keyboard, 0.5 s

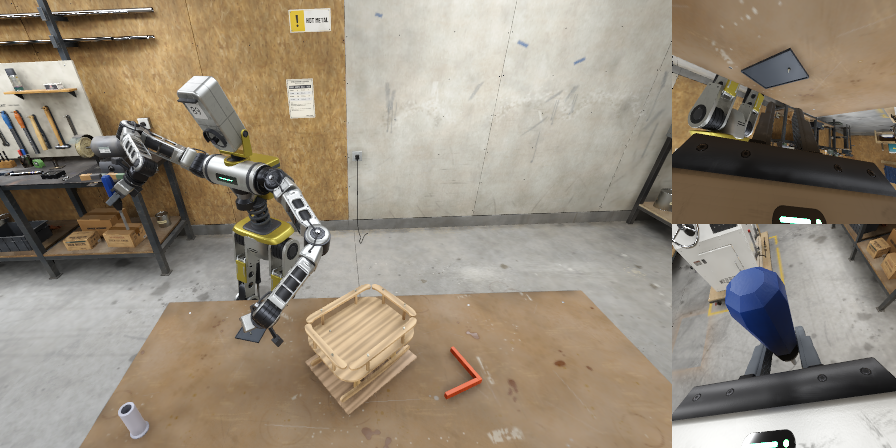R -864 506 1092, -80 60 -2, -2 0 100, 32. L -299 804 750, -40 72 57, -84 -5 -54, 25. Base. Camera 944, -2 51 86, 100 4 0

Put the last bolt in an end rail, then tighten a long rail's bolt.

R> x10 L> a42 f74 w51 i10 q1 j4 x5
